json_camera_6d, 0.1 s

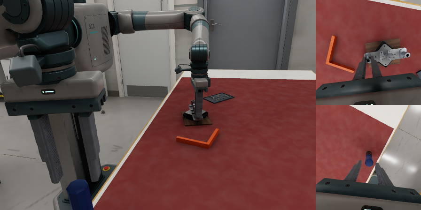R -137 113 394, 6 92 38, -100 5 2, 54. L 176 36 1025, 5 92 38, -2 -38 92, 18. Base. Camera 488, -6 -92 -38
{"right": {"position": [-0.137, 0.113, 0.394], "rotation": [0.000, 0.383, -0.924, -0.998, 0.053, 0.022], "gripper": 0.054}, "left": {"position": [0.176, 0.036, 1.025], "rotation": [-0.998, 0.058, -0.002, -0.024, -0.381, 0.924], "gripper": 0.018}, "base": [0.000, 0.000, 0.000]}

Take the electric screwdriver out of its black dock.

{"right": {"position": [-0.138, 0.124, 0.398], "rotation": [-0.076, 0.379, -0.922, -0.996, 0.024, 0.092], "gripper": 0.054}, "left": {"position": [0.177, 0.037, 1.025], "rotation": [-0.998, 0.058, -0.002, -0.024, -0.381, 0.924], "gripper": 0.000}, "base": [0.000, 0.000, 0.000]}
